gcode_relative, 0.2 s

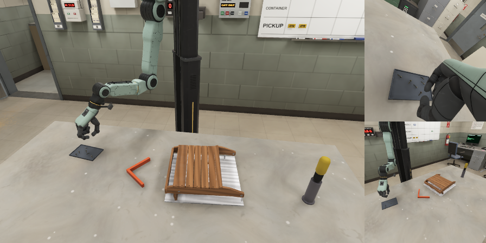R 547 301 66, 0 0 -100, 91 41 0, 3, tips 22 40 129, 24 72 131, 8 52 89, -14 48 80. Base. Camera 403 1396 768, -28 -80 -53, -94 34 -1

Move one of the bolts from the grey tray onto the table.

G91 G1 X9.9 Y-18.2 Z-0.1 A-0.1 B0.0 C-1.8 S3.3
M100 (base) 0.0 0.0 0.4
